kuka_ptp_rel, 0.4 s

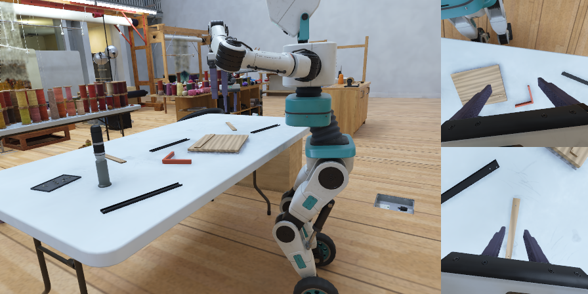R joints 96 54 -104 59 -81 84 -112, 544 -477 120, -1 1 -100, 90 44 0, 50. L joints 100 47 -71 111 -73 111 -111, 391 203 291, 0 0 -100, -1 100 0, 128. Torso joints 324. Base. Camera 0 1409 409, 30 -91 -26, -95 -30 -5

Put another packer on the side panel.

R: PTP_REL {A1 -1.90, A2 -0.07, A3 -0.11, A4 -1.27, A5 -0.21, A6 -1.72, A7 -1.16}
L: PTP_REL {A1 0.01, A2 0.00, A3 0.04, A4 0.06, A5 0.02, A6 0.02, A7 0.07}
